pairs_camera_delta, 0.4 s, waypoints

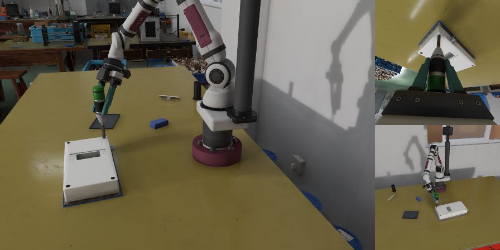R -293 -49 1059, -28 96 -3, 83 23 -51, 36. Camera 1303, 0 -91 -41

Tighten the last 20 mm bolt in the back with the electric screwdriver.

position x=+0 y=+2 z=+0 rotation rx=-0.3 ry=-0.3 rz=+0.4 grip=-36
